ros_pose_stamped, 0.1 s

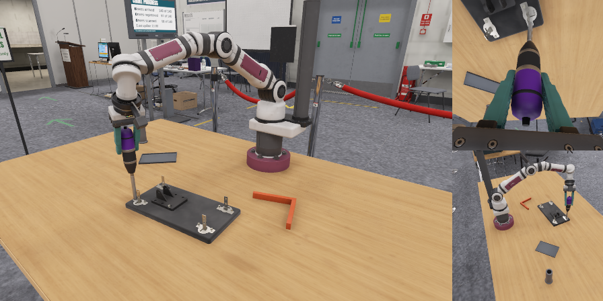R 498 -173 940, -13 -39 -91, 95 -32 0, 36. Camera 907 503 1232, -73 -57 -38, -62 79 0
pose: {position: {x: 0.4984, y: -0.1735, z: 0.9400}, orientation: {x: 0.793, y: 0.572, z: -0.169, w: 0.122}}
gripper: {position: 0.0360}

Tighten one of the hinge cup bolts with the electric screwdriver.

pose: {position: {x: 0.4984, y: -0.1735, z: 0.9370}, orientation: {x: 0.793, y: 0.572, z: -0.170, w: 0.121}}
gripper: {position: 0.0261}
